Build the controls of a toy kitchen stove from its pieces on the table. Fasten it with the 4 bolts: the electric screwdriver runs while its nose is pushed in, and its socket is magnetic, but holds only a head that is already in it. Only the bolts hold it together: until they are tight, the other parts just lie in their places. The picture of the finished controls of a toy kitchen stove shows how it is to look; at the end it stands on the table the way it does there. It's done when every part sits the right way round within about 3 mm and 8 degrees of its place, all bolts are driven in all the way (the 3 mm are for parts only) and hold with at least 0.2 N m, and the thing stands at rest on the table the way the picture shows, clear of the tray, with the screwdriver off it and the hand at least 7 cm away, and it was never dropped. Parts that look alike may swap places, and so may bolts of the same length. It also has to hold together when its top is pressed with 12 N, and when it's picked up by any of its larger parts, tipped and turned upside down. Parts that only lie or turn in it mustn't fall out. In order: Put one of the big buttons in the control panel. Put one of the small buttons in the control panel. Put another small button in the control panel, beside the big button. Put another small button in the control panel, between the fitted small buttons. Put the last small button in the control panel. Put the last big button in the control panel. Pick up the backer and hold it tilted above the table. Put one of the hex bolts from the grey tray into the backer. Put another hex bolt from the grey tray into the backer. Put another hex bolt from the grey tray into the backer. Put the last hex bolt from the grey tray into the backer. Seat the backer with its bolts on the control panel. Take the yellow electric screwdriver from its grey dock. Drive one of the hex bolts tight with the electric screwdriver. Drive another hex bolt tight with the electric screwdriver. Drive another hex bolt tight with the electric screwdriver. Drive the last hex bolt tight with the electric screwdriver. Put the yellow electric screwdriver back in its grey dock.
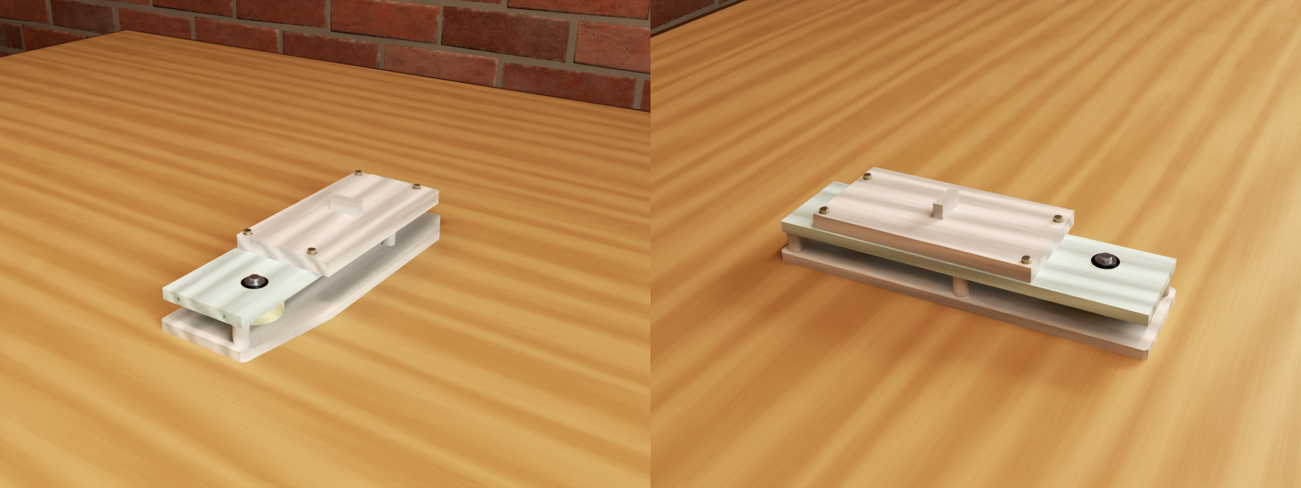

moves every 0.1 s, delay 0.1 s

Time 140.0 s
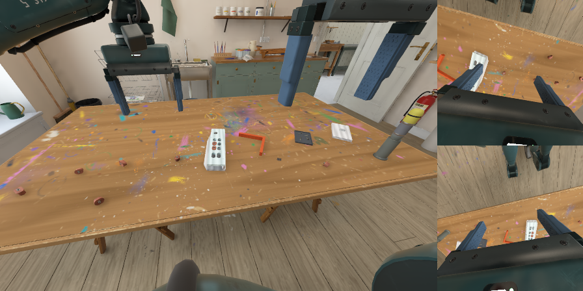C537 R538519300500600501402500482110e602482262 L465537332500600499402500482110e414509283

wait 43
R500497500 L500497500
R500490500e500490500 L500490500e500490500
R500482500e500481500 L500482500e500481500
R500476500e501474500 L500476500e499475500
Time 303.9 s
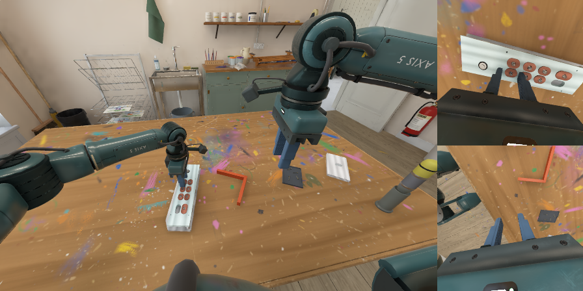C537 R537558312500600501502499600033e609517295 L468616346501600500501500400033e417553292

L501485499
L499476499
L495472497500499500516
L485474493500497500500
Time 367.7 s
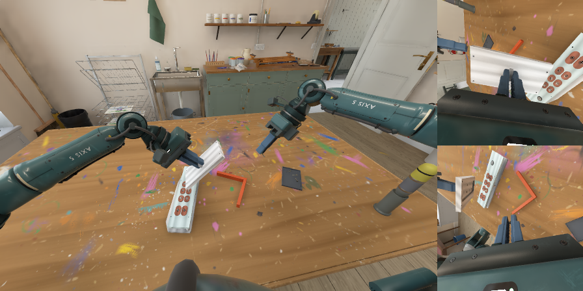C537 R531577344443582489552545573006e613538296 L488584335569571513430570486006e397562278

R460474485517475520500
R462475485517478520500
R464476487517480519500
R466479489517483517500
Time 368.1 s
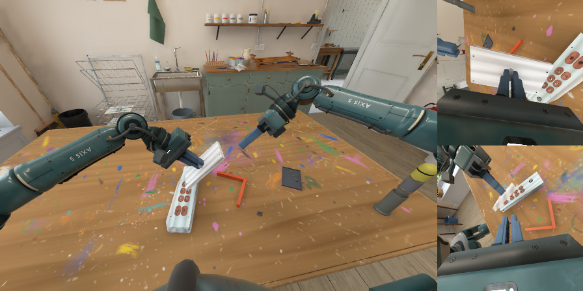C537 R515566338427567486512533593006e611541298 L488584335569571513430570485006e397562278

R469482490516485515500
R472486491515487514500
R475490493513489513500
R478494493511492511500
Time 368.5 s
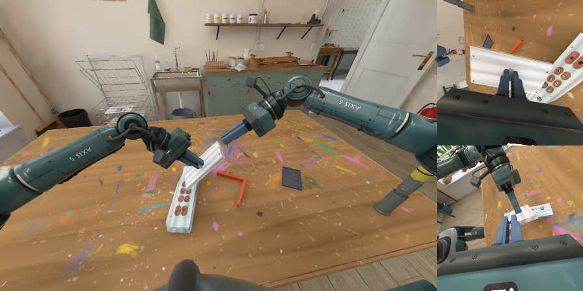C537 R502560334417554484488512599006e608544301 L488584335569571513430570485006e397562278

R481498493510494509500
R486506495507495507500
R491512498504497504500
R495515500
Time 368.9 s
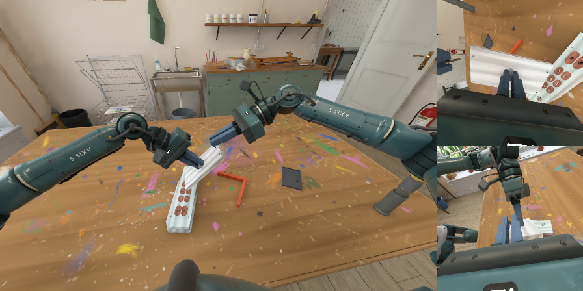C537 R496562332413547483481500598006e606548302 L488584335569571513430570485006e397562278

R497514500501500500500
R498510500
R499506500
R500503500
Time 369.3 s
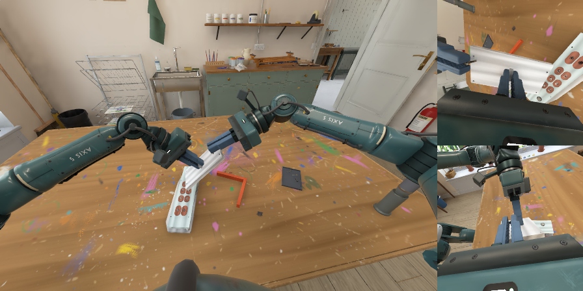C537 R495566332413547483480499598006e606550302 L488584335569571513430570485006e397562278

hold
hold
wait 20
R501500500
R503499500500500501500
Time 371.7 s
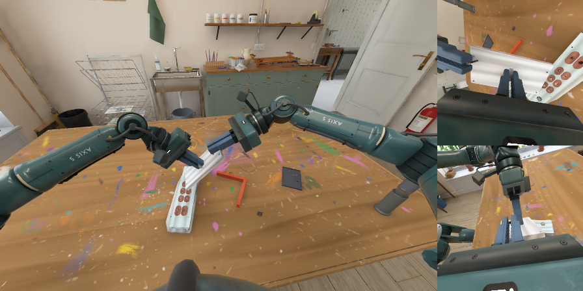C537 R495567332414547483481499598006e606550302 L488584335569571513430570485006e397562278

R506498499499500502500
R508499500
R508500501
R505502502
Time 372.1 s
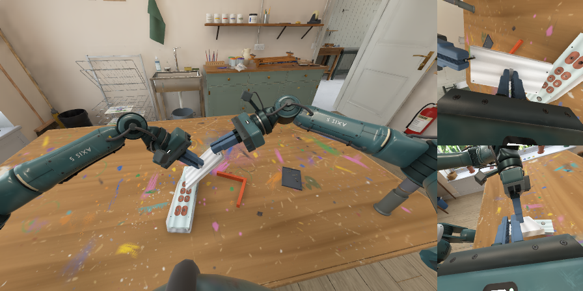C537 R498566332413546483481500598006e608551300 L488584335569571513430570485006e397562278

R503504502
R503504502
R503502501
R503501499
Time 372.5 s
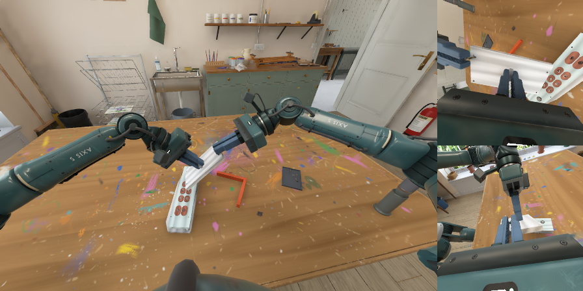C537 R499567333413545483480500598006e608552300 L488584335569571513430570485006e397562278

R502500498
R502500500
R501500502
R502500501
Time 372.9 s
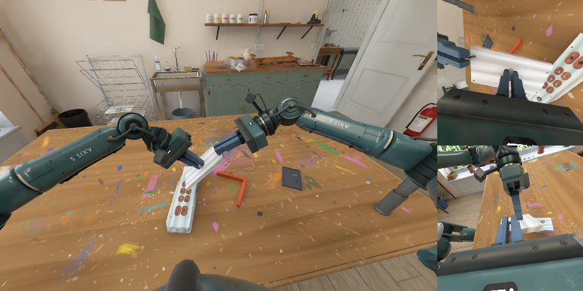C537 R500567333413545483481500598006e609552299 L488584335569572513430570485006e397562278

hold
R502500501
R500500502501499497500
R499500500502499491500
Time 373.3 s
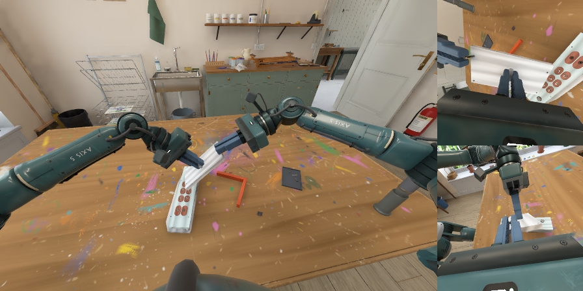C537 R500567333413547482480500598006e608551300 L488584335569572513430570485006e397561278

R499500499503500485500
R498501499504500482500
R498503500504500481500e486475512
R498504500504500480500 Le500500500
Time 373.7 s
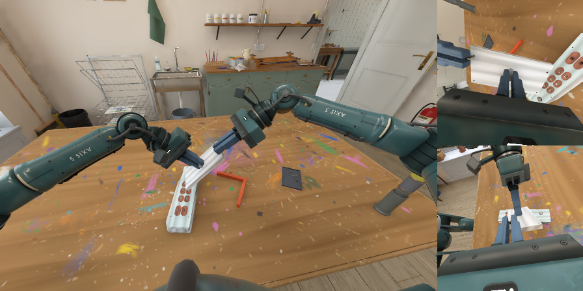C537 R499569333427567485480500598006e604544304 L488585335569571513431570485006e397562278

R498504500504500483500e484479511
R499505500502500490500
R501501500
hold
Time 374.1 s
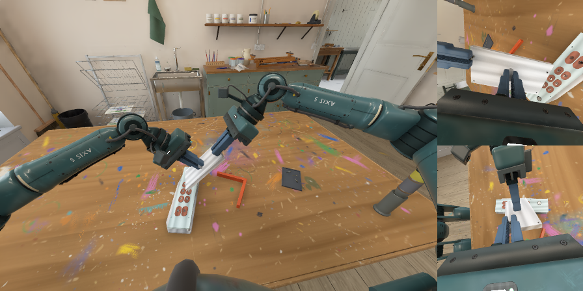C537 R499570333438578487480500598006e600539307 L488585335569571513430570485006e397562278

hold
hold
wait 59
R501501500
R502502500
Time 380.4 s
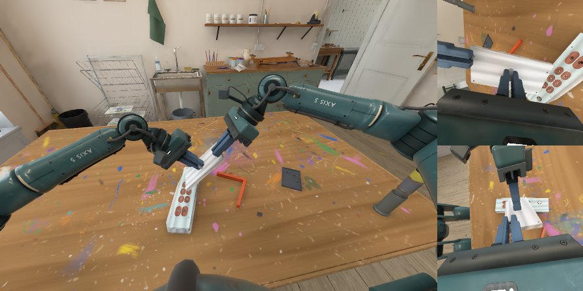C537 R499570333438578487480500598006e600539307 L488585335569571513430570485006e397562278

R502503500
R502502501500500500515
R501501500500500499508
hold
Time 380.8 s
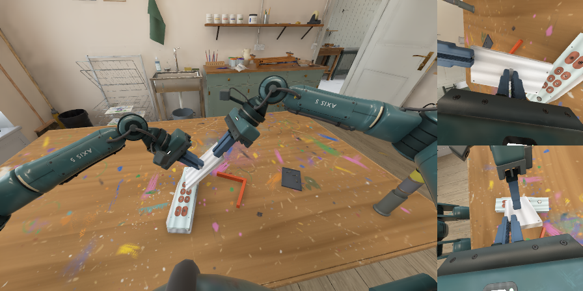C537 R500571333438578487480500598011e600539306 L488585335569571513430570486006e397562278

R500500500500500500500
R500498501 L500500500500500499500
R501492501 L500499500501500497500
R501486501 L499498501501500494500
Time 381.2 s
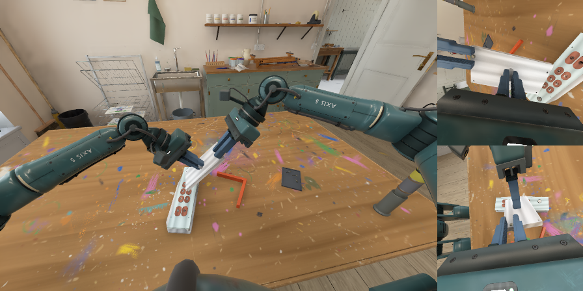C537 R500571333439578487480500598014e600539306 L488585335569571513431571486006e397562278

R502483501499501499500 L499498500501501492500
R505485502497504498508 L500499501501501493500
R511491503493510496500 L501499500501501495500
R518498505489516493500 L500499500501500497500
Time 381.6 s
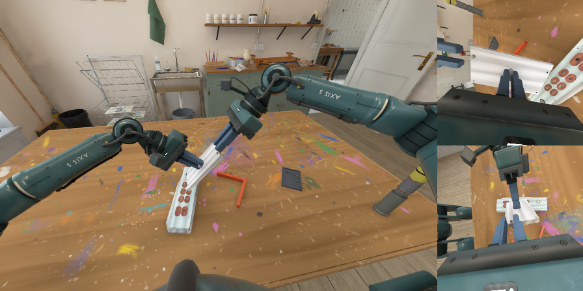C537 R502565333440579487484503599022e601536306 L488584336576563514438577487006e396566275

R526504508486522489500
R530508510484526487500
R533513511482530487500
R534516511483532487500
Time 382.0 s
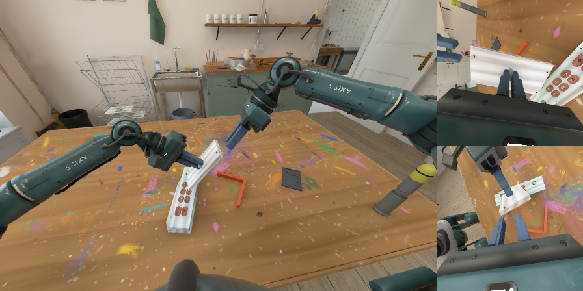C537 R513566337448585489519524595022e604533303 L488584336577562514440579488006e395566275

R534517512484533486500
R534518513485533486500e506494494
R534519513486533486500
R534519512487534487500
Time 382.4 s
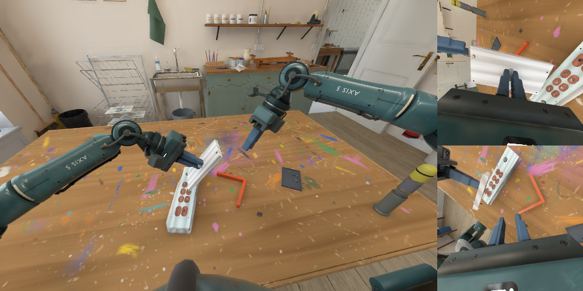C537 R527574342460591490565535568022e607531300 L488584336577562514439579488006e395566275

R533519511488535487500
R533519511490535487500
R532519512491535487500
R532519512492536487500
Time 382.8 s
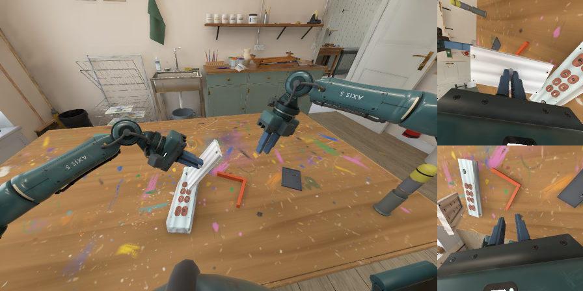C537 R541581346473596492594528521022e609532299 L488584335577562514439579488006e395566275

R532520513494536487500e500497499
R531521513495536487500
R531521513496537488500
R532522511497537488500
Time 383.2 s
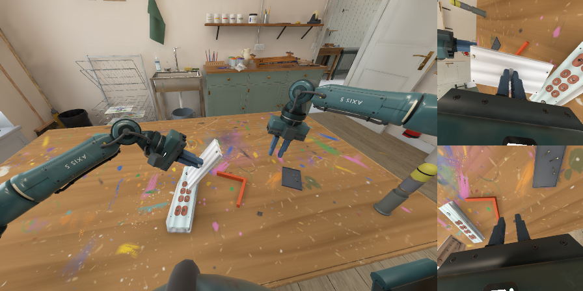C537 R554589352487599493594511469022e610531298 L488583336577562514439579488006e395566275

R535522510499537488500
R535522509500537488500
R534523509501536489500
R532524510502535489500
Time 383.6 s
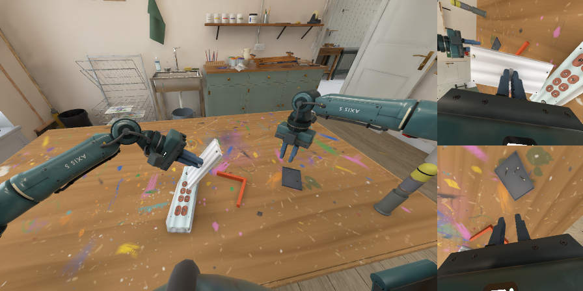C537 R568598356501600495565496424022e610533298 L488583336577562514439579488006e395566275

R528522511504533490500e497502504
R524520511504530491500
R523519511505527492500
R522520509504525493500
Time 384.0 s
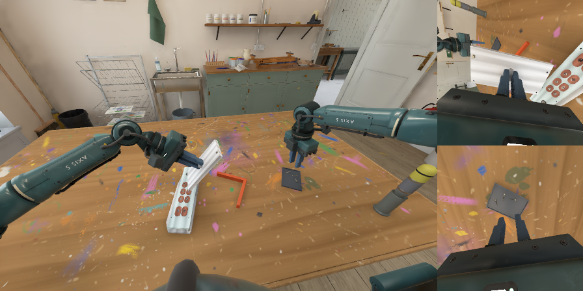C537 R579609361512599497524494403022e609536300 L488584336577562514439579488006e395567275

R520519508504522494500
R517519506504517495500
R511518503503511496500
R506517501502507498500
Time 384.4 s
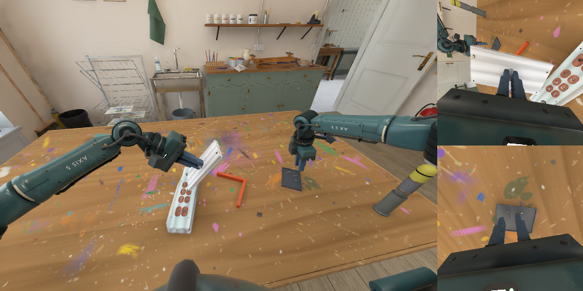C537 R587617364520598498495499400022e607539301 L488584335577562514439579488006e395567275

R503515500
R501513501
R499509501
R499506500
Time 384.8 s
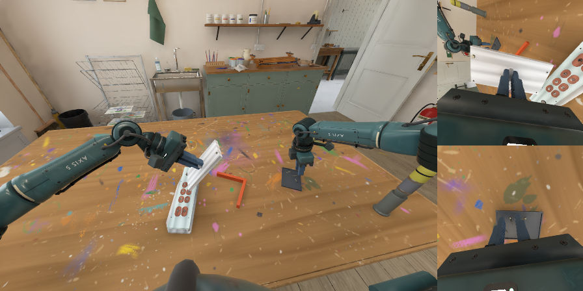C537 R588623364521598498491500400022e606541302 L488584335577562514439579488006e395567275

hold
hold
hold
hold
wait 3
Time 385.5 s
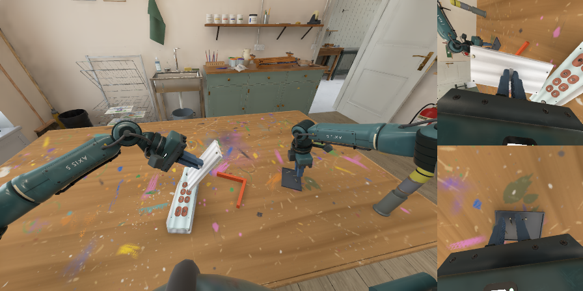C537 R588624364521598498491500400022e606541302 L488584335577562514439579488006e395567275

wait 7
R500500500500500500490
R501501500
R502502501500499500500
R502505501
R501507501500499500500
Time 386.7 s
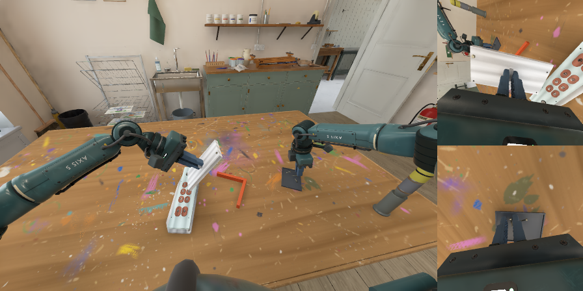C537 R589625364521598499492500400012e606542302 L488584336577562514439579488006e395567275

R501507501
R501506501500499500500
R500505500
R500505500
